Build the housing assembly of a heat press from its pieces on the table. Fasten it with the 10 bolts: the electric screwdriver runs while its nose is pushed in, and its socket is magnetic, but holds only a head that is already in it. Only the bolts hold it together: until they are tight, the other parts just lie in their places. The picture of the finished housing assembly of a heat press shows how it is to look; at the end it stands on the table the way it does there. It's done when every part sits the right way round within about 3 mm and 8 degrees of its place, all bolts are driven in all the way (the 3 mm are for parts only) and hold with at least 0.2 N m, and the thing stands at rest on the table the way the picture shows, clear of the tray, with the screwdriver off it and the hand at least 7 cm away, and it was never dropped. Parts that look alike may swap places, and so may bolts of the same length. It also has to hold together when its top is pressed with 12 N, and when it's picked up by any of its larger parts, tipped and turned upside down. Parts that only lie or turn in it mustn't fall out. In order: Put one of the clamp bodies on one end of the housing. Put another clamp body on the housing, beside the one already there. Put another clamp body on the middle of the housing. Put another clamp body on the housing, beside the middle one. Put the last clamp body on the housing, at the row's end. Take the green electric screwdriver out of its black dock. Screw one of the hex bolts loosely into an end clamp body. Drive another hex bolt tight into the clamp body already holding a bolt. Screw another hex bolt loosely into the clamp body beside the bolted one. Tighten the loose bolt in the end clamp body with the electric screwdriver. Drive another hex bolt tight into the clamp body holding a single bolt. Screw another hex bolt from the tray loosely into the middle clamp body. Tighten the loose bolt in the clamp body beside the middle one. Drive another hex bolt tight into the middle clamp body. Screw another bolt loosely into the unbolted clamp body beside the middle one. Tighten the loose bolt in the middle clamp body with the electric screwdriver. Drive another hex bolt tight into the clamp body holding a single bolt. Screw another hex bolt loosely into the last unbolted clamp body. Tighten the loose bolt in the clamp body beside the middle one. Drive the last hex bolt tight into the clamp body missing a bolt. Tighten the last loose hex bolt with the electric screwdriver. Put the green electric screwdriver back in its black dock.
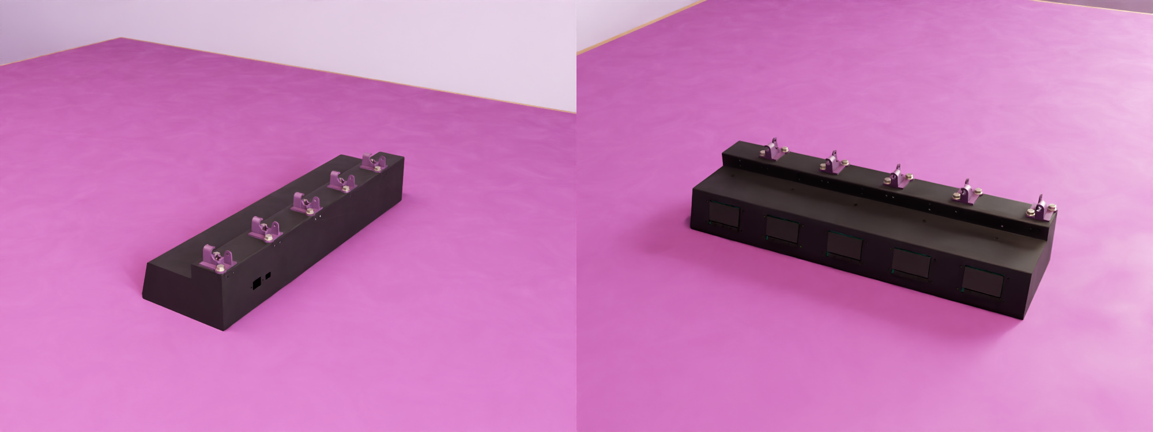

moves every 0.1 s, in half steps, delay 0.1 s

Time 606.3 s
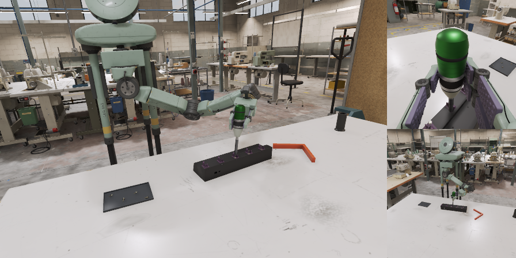C520 R537560430462524411408493538036e496576540

hold
hold
hold
R502508498
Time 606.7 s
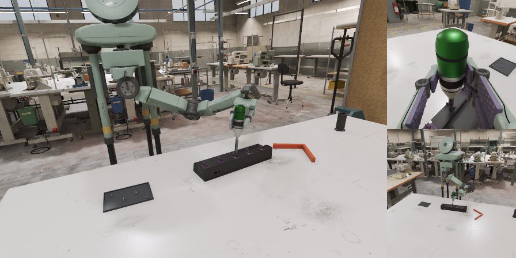C520 R537560430462524411408493538036e496576540

hold
hold
hold
R500508500
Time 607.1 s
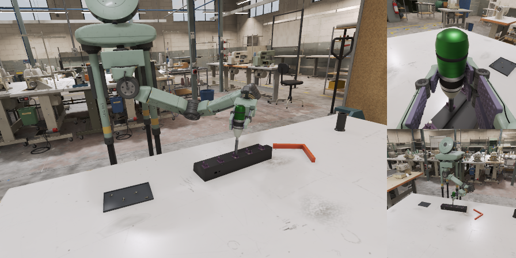C520 R537560430462524411408492538036e496575540

hold
hold
R502508500
hold
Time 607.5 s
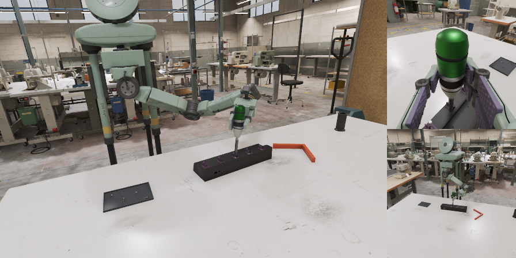C520 R537560430462524411408493538036e496576540

hold
hold
hold
hold
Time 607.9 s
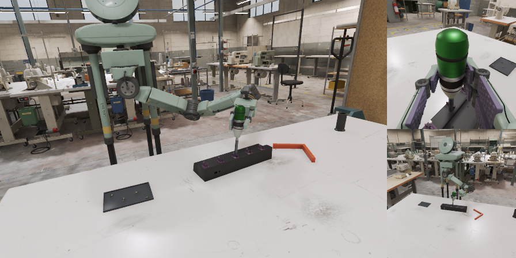C520 R537561430462524411408492537036e496576540

hold
hold
R500504500
R500500500
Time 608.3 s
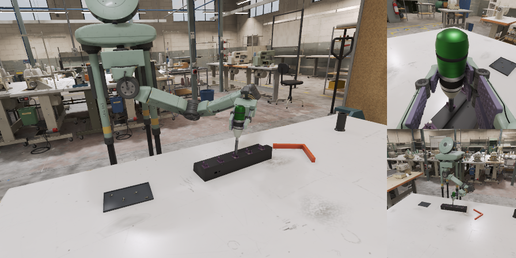C520 R537561430462524411408493538036e496576540

R502498502
hold
hold
hold
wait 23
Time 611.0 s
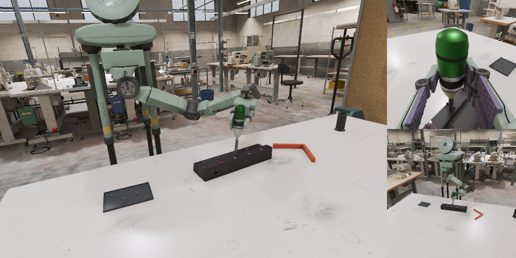C520 R537560430462524411408493538036e496576540

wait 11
R500502500
hold
R508502499503500506500
R522502497502500518500
R530504498501500526500
R530504498501500526500
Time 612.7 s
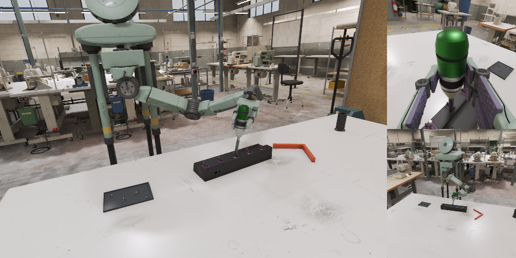C520 R540560430459521411409483538036e496574539

R528504498501498524500
R526504499501498522500
R522502499500500518500
R516496500500500512500
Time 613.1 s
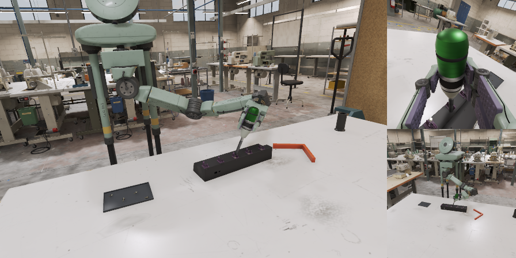C520 R546562430456513411414466538036e498572533

R512490500501498506500
R510488501501498504500
R498488498505500507500
R475488495513500510500
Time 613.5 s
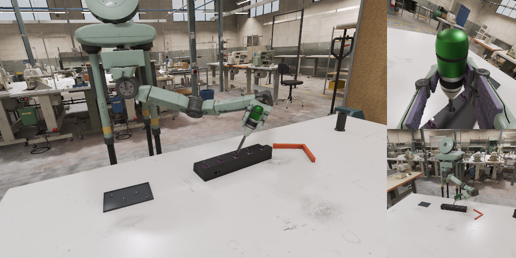C520 R549560430456512411416461537036e499569530

R457492491528498517500
R446500489545496524500
R440506486556494529500
R438508486560490529500
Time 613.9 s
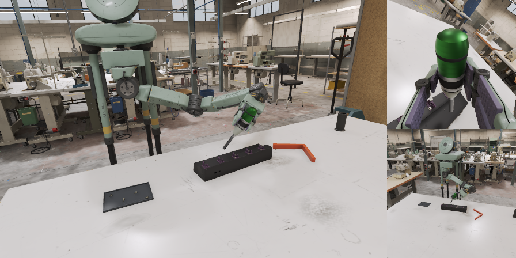C520 R539560427455528415423441522036e500567535

R438510486560486529500
R436512486562482528500
R438514486560480525500
R438514488559478523500
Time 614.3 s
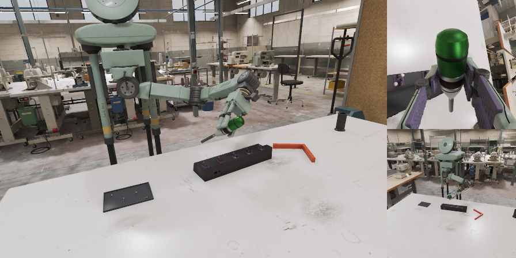C520 R524563424455555430438424481036e502556539

R436514488559474521500
R434516486559470519500
R436518488559470517500
R436516490558468513500
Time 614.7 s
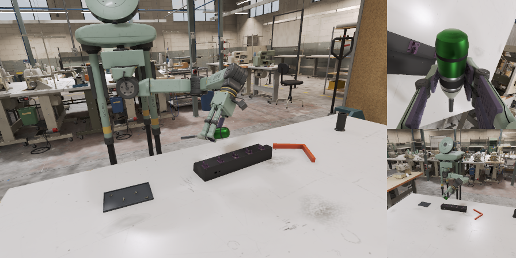C520 R510567421457576450457435437036e505542535

R436514488558466509500
R436514488557464507500
R434516486557460503500
R436516486554460499500
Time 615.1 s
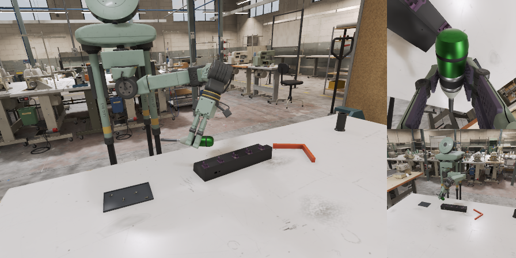C520 R496571418462589477482468407036e505527523

R436516486554460497500
R436516486556458493500
R435516484555458489500
R437516484553458485500
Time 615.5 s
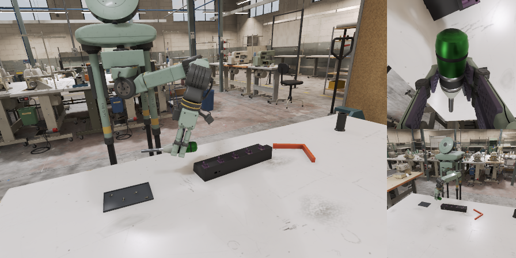C520 R481575415469595505513510401036e500516505

R440518486550460483500
R440520488550460480500
R442524487549460476500
R446526489545462474500
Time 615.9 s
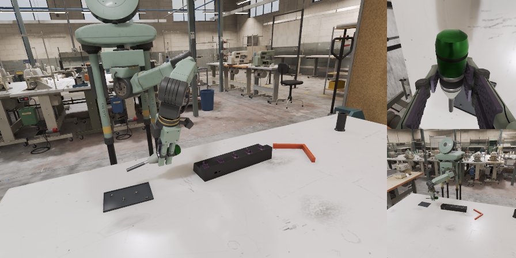C520 R468580412476591534546541421036e490512484

R457524493534474480500
R469524494515488490500
R481518496
hold
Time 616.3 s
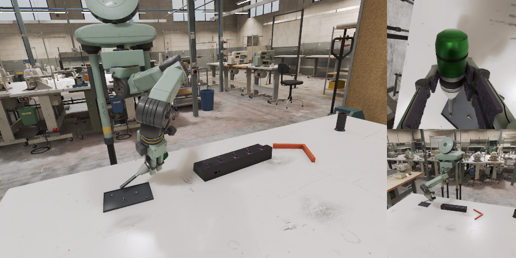C520 R459586410480586548562549439036e480515469

hold
hold
hold
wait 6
R500498500502500500500
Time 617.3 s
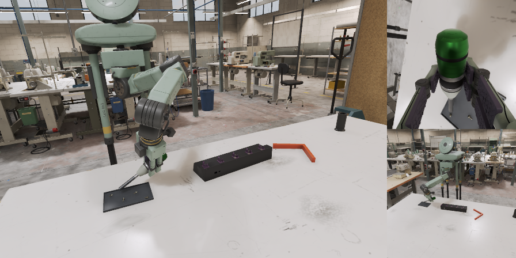C520 R459586410480586547562549439036e481515469

hold
hold
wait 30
R496500499
R489506493
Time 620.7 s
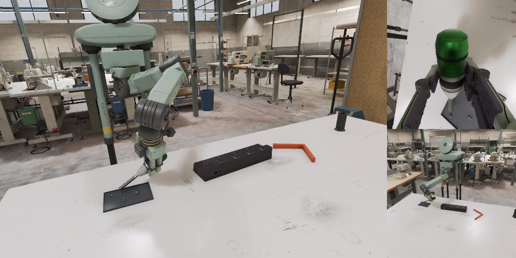C520 R459586410480585548562549439036e480515469

R483510490
R485510492500498500500
R491506495
R498502496
